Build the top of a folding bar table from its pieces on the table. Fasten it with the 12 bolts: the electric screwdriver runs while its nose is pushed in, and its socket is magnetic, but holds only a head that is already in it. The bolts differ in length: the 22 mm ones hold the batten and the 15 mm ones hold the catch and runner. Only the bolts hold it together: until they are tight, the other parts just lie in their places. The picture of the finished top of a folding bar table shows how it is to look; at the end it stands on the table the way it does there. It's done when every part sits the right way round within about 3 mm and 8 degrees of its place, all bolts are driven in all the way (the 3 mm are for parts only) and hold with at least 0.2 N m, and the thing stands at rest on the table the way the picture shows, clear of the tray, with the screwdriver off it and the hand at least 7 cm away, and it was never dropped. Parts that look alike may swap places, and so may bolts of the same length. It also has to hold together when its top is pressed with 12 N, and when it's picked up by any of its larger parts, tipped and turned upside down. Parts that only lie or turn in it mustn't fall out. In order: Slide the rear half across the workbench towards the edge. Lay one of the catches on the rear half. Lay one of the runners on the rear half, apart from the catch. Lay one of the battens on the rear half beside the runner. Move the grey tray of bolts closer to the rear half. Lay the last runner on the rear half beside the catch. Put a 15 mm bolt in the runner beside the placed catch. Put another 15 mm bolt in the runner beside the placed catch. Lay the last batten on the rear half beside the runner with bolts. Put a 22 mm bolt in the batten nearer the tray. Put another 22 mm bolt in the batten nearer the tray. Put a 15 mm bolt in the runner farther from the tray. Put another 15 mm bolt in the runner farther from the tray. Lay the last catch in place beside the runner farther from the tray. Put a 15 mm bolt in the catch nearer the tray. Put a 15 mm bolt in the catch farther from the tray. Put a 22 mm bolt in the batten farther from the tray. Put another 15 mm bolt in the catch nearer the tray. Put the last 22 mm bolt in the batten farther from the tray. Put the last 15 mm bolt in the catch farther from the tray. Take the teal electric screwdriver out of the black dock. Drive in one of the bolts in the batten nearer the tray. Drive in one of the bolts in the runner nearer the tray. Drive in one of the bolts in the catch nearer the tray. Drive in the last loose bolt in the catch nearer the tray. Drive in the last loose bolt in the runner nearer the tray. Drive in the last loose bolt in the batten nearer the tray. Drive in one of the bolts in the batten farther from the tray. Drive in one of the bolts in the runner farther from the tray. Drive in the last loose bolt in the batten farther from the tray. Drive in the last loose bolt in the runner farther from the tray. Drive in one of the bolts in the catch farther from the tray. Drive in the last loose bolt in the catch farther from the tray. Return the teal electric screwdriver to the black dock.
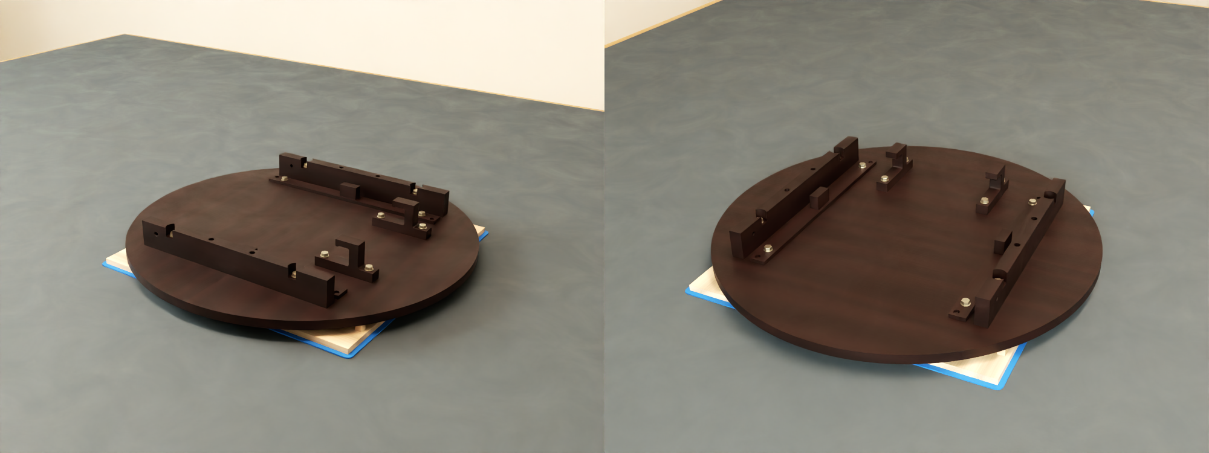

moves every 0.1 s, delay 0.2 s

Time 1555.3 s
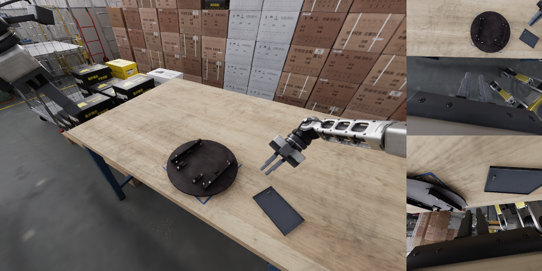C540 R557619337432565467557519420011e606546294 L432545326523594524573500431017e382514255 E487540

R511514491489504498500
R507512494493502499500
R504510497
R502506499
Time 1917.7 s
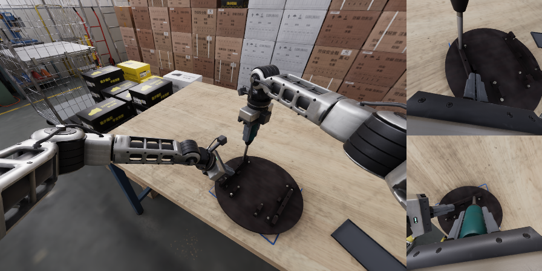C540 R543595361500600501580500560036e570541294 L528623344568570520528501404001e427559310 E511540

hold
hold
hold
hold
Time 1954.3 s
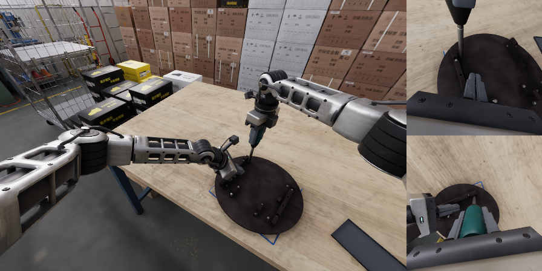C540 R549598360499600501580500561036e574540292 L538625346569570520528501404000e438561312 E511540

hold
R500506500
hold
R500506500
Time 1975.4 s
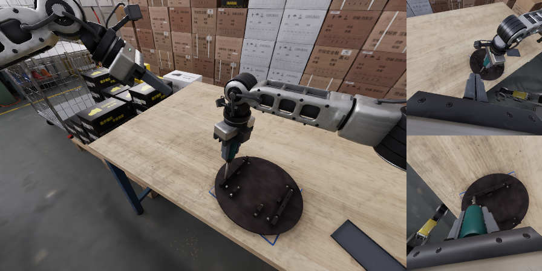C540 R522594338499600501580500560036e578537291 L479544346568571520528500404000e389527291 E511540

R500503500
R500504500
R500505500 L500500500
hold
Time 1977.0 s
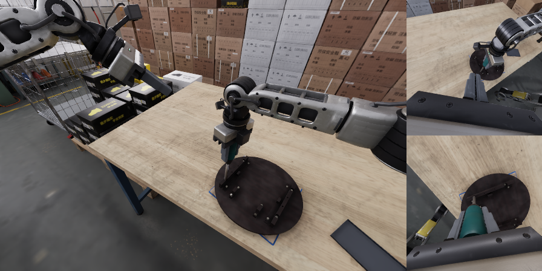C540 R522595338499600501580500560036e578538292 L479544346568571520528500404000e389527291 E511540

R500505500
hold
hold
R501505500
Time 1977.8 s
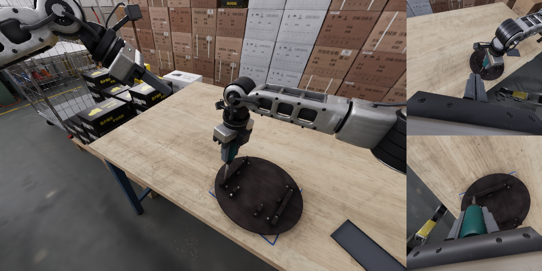C540 R522596338499600501580500560036e578538292 L479544346568571520528500404000e389527291 E511540

hold
hold
hold
hold
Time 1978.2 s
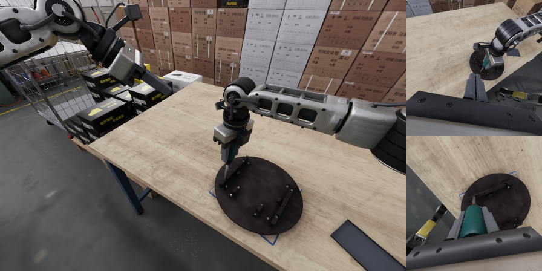C540 R522596338499600501580500560036e578538292 L479544346568571520528500404000e389527291 E511540

hold
hold
R500506500
hold
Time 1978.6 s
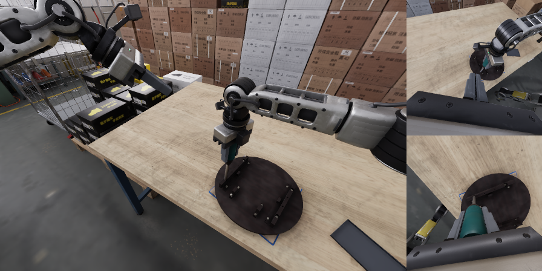C540 R522596338499600501580500560036e578538292 L479544346568571520528500404000e389527291 E511540

hold
R501505500
hold
hold
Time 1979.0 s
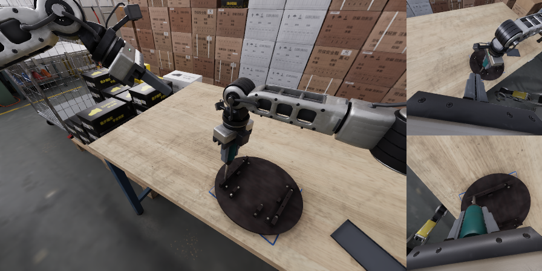C540 R522596338500600501580500560036e577538292 L479544346568571520528500404000e389527291 E511540

hold
R500506500
hold
hold
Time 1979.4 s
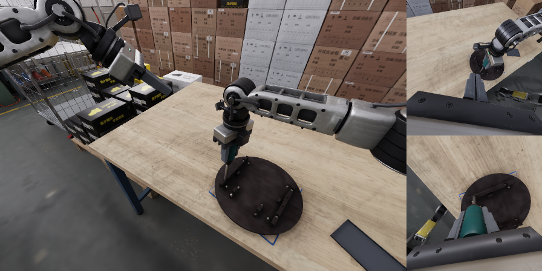C540 R522596338500600501580500560036e577538292 L479544346568571520528500404000e389527291 E511540

R501505500
hold
hold
R501506500
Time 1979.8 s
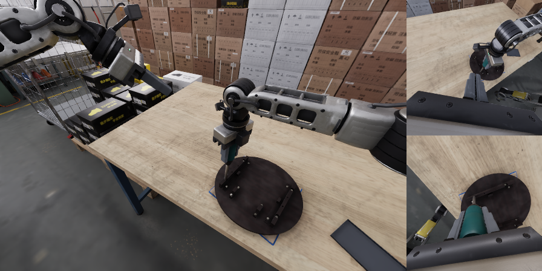C540 R522596338499600501580500560036e577538292 L479544346568571520528500404000e389527291 E511540

hold
hold
hold
R500506500
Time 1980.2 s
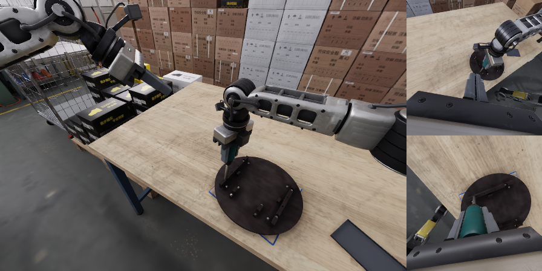C540 R522597338499600501580500561036e578538292 L479544346568571520528500404000e389527291 E511540

hold
hold
hold
hold
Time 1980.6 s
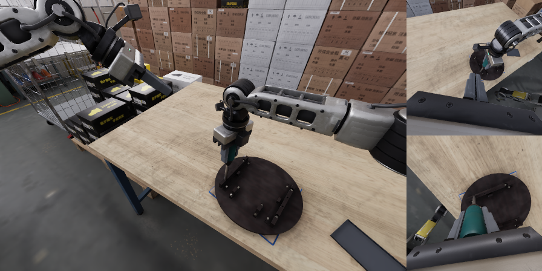C540 R522597338500600501580500560036e577538292 L479544346568571520528500404000e389527291 E511540

hold
Re501509499
hold
hold
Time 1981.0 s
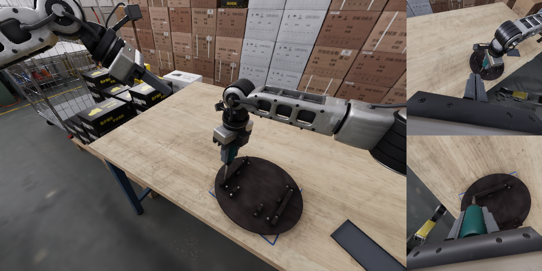C540 R522597338500600501580500561036e577539292 L479543346568571520528501404000e389527291 E511540

hold
hold
hold
hold
hold
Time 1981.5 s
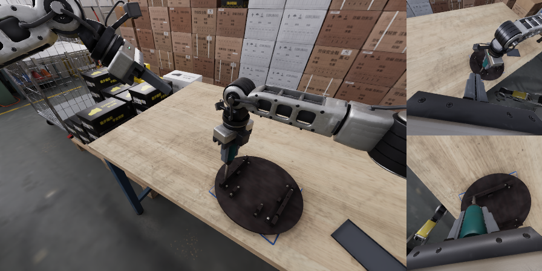C540 R522596338500600501580500561036e577539291 L479543346568571520528501404000e389526291 E511540

hold
R501506500
hold
hold
hold
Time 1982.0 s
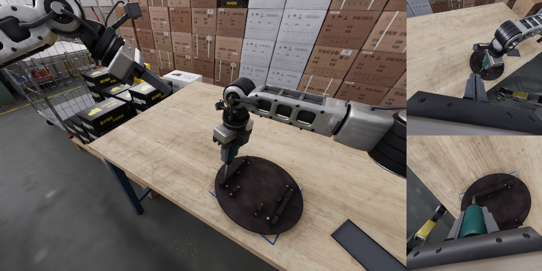C540 R522596338500600501580500561036e577539291 L479543346568571520528500404000e389526291 E511540

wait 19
R501505500
R501503500
R501498500
R500493500
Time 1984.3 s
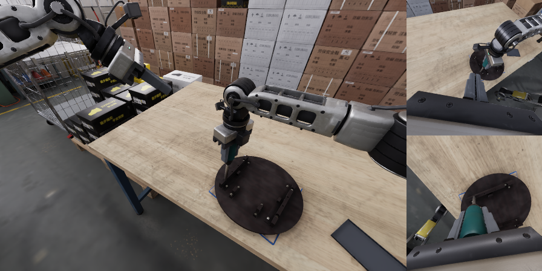C540 R522596338499600501580500561036e578539291 L479543346568571520528500404000e389526291 E511540

R500489500
R499483499
R499482495
R500484491
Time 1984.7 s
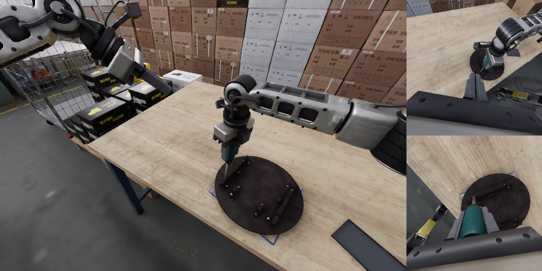C540 R522593338499600501580500560036e578537291 L479543346568571520528500404000e389526291 E511540

R502488487
R502495486
R502501489
R501503494
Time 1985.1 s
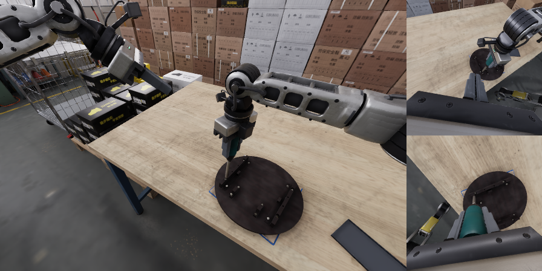C540 R522587333499600501580500560036e581535290 L479543346568571520528500404000e389526291 E511540

R501503498
hold
hold
hold
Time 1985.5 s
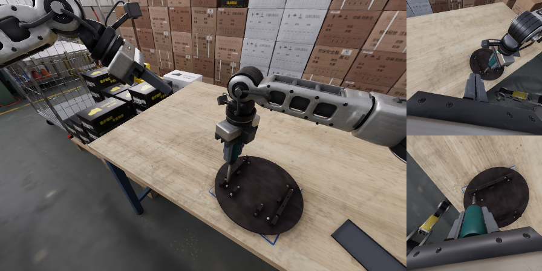C540 R522588331500600501580500560036e582536290 L479543346568571520528500404000e389526291 E511540

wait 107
R500500500
R501503501
R501507501
R501510501
R500511501
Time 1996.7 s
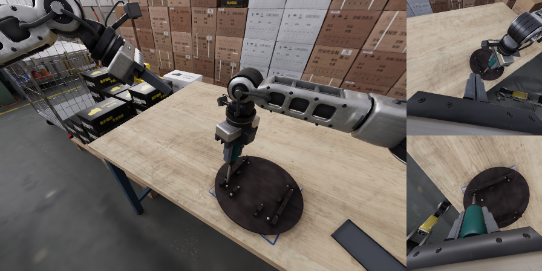C540 R523590331500600501580500560036e582537290 L479543346568571520528500404000e389526291 E511540

R500511501
R500509501
R500506501
R499503500
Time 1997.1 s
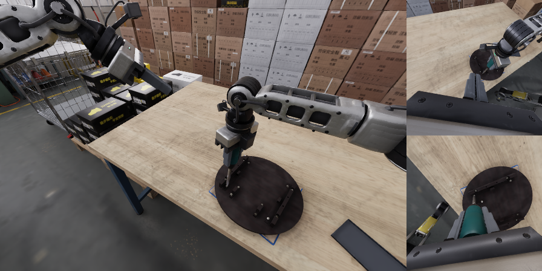C540 R523595332500600501580500561036e582539290 L479543346568571520528500404000e389526291 E511540

R499502500
R499502500
hold
hold
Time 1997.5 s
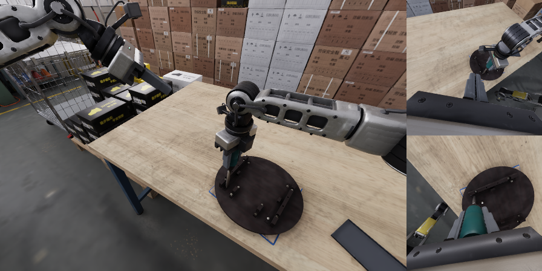C540 R523596332500600501580500560036e581540290 L479543346568571520528500404000e389526291 E511540

hold
hold
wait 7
R499502500
hold
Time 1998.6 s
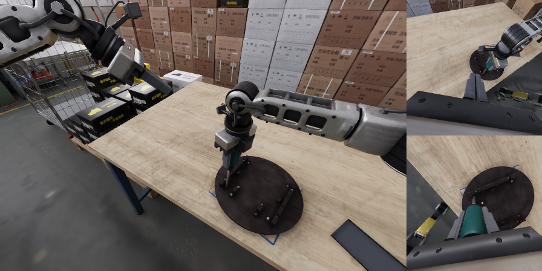C540 R522596332500600501580500560036e581540290 L479543346568571520528500404000e389526291 E511540

R499502499
hold
hold
hold
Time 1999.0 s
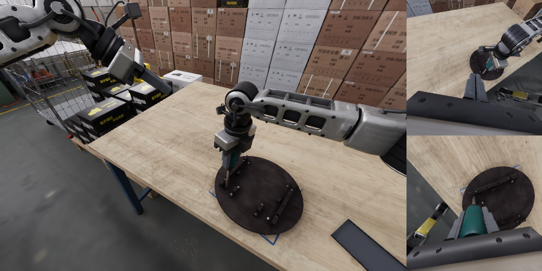C540 R522596332500600501580500560036e581540290 L479543346568571520528500404000e389526291 E511540

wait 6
R500502500
R500504500
hold
R500504500
hold
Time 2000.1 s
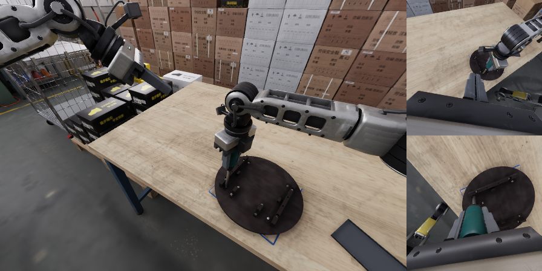C540 R522597332500600501580500560036e581540290 L479543346568571520528500404000e389526291 E511540

R500504500
R500504500
hold
R500504500
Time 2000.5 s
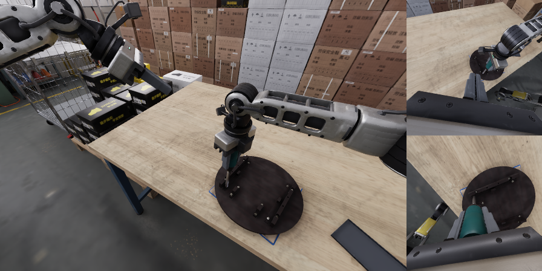C540 R522597332500600501580500560036e581540290 L479543346568571520528500404000e389526291 E511540

hold
R500505500
hold
hold
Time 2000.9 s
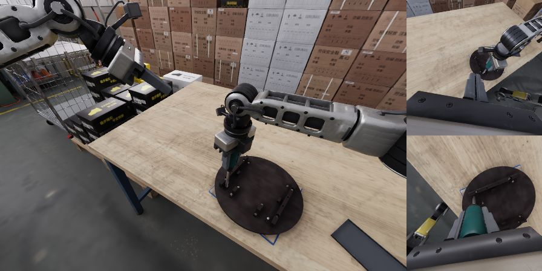C540 R522598332500600501580500560036e581540290 L479543346568571520528500404000e389526291 E511540

R500505500
hold
hold
R500505500
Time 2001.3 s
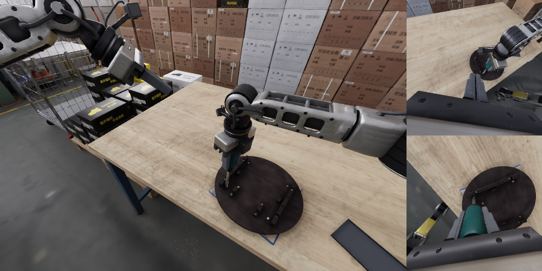C540 R522598332500600501580500560036e581540290 L479543346568571520528500404000e389526291 E511540

hold
R500506500
hold
hold
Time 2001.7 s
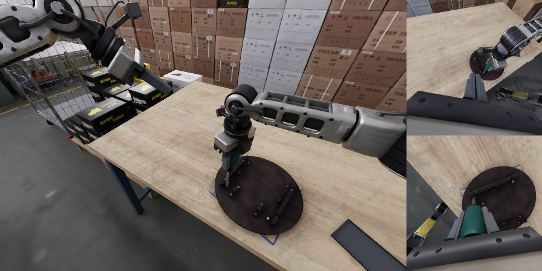C540 R522598332500600501580500560036e581541290 L479543346568571520528500404000e389526291 E511540

hold
R500506500
hold
hold
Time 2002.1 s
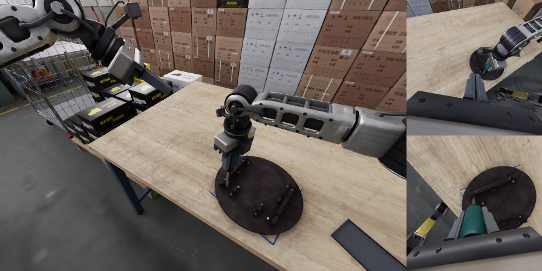C540 R522598332500600500580500560036e581541290 L479543346568571520528500404000e389526291 E511540

hold
hold
hold
hold
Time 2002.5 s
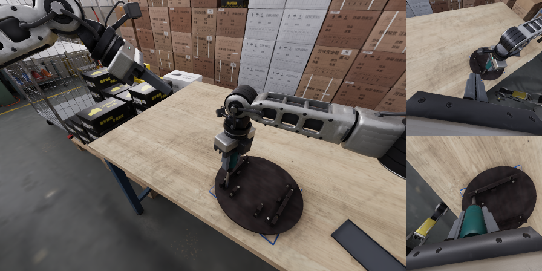C540 R522598332500600500580500560036e581541290 L479543346568571520528500404000e389526291 E511540

hold
hold
R500505500
R500506500
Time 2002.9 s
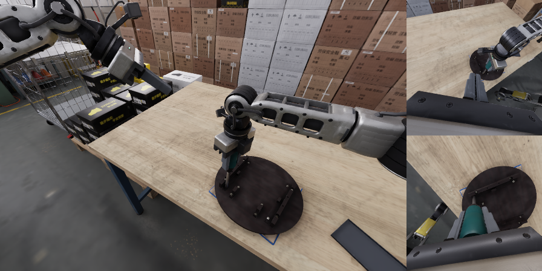C540 R522599332500600500580500560036e581541290 L479543346568571520528500404000e389526291 E511540

hold
hold
hold
hold
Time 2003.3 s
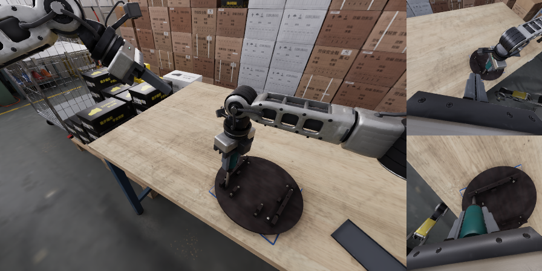C540 R522599332500600500580500560036e581541290 L479543346568571520528500404000e389526291 E511540

hold
hold
hold
R500506500
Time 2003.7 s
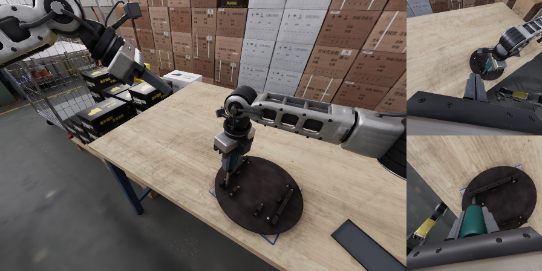C540 R522599332500600500580500560036e581541290 L479543346568571520528500404000e389526291 E511540

hold
hold
hold
hold
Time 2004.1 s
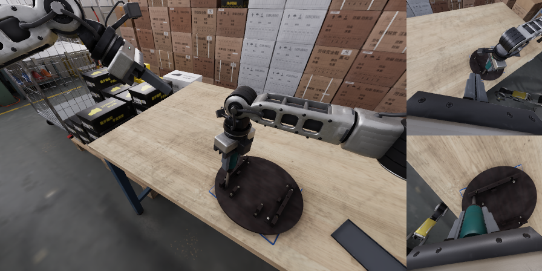C540 R522599332500600500580500560036e581541290 L479543346568571520528500404000e389526291 E511540

hold
hold
R500506500
hold
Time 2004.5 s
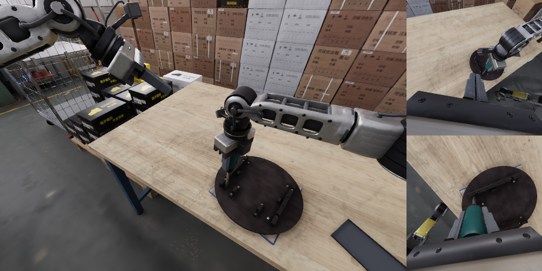C540 R522599332500600500580500560036e581541290 L479543346568571520528500404000e389526291 E511540

hold
hold
R500506500
hold
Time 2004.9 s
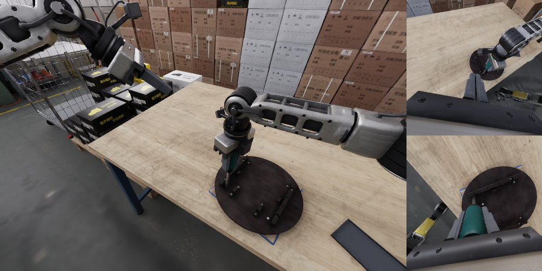C540 R522599332500600500579500561036e581541290 L479543346568571520528501404000e389526291 E511540

hold
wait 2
Re502509498
Le500497499
hold
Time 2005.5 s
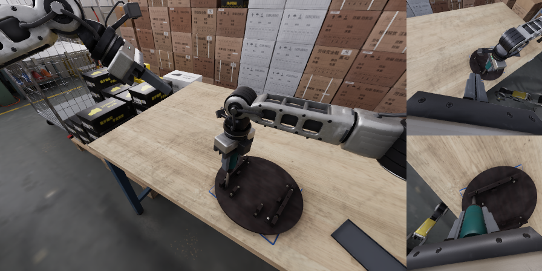C540 R522599332500600500580500561036e581542290 L479543346568571520528501404000e389527291 E511540

hold
hold
hold
hold
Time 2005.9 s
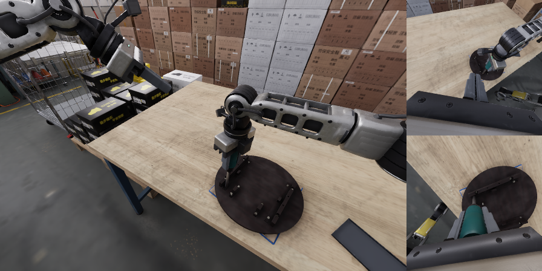C540 R522598332500600501580500561036e581542290 L479542346568571520528500404000e389525291 E511540

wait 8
R500505500
R500503499
R500499499
R501493500
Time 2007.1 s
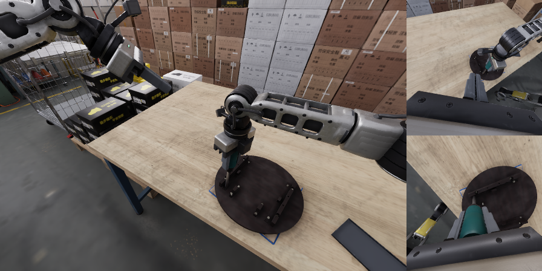C540 R522598332500600501580500560036e581542290 L479542346568571520528500404000e389525291 E511540

R501489500
R501484500
R502481500
R505480500
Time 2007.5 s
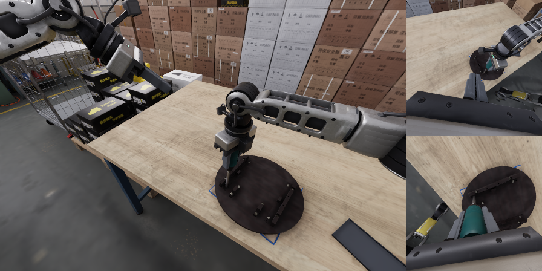C540 R522595332499600500580500560036e582540290 L479542346568571520528500404000e389525291 E511540

R511482498
R516484495
R519489495
R519496496
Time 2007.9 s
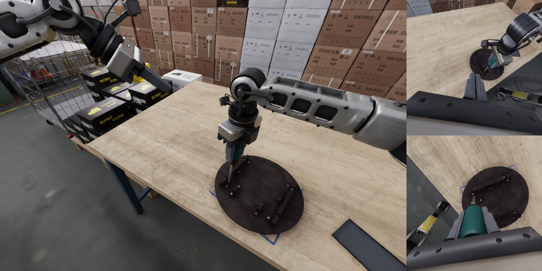C540 R526587331499600501580500560036e586536288 L479542346568571520528500404000e389525291 E511540

R514501497
R508503499
R504503500
hold
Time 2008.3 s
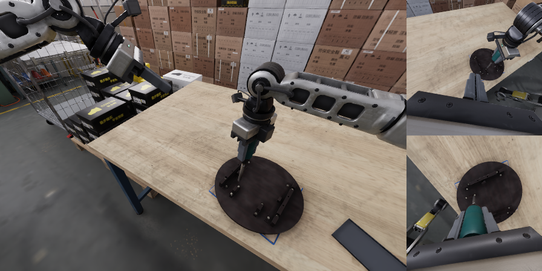C540 R533586330499600501580500560036e590536286 L479542346568571520528500404000e389525291 E511540

hold
hold
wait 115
R499502500
R499505500
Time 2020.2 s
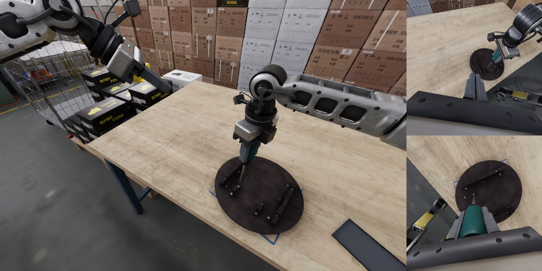C540 R533587330500600501580500560036e591536286 L479542346568571520528500404000e389525291 E511540

R499509500
R498511500
R498511500
R499509499
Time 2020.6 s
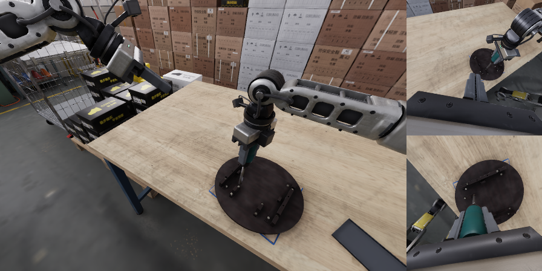C540 R533591330500600501580500560036e590538286 L479542346568571520528500404000e389525291 E511540

R500507499
R501505500
R500503501
R500504501
